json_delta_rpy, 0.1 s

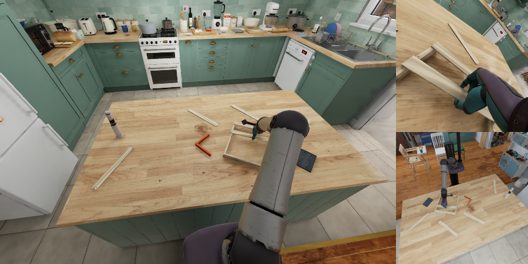R 678 -319 41, 0 0 -100, 90 -44 0, 16, tips 15 24 124, 15 67 125, 7 44 69, -10 40 60, -21 40 55. Base. Camera 24 141 790, 70 -9 -71, -13 -99 0

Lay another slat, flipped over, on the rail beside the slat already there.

{"arm": {"position": {"x": 6.5, "y": -3.5, "z": 6.9}, "rotation": {"roll": 0.0, "pitch": 0.0, "yaw": -0.7}, "grip": 0.02, "middle": {"middle_x": 0.0, "middle_y": 0.0, "middle_z": -0.9}}}
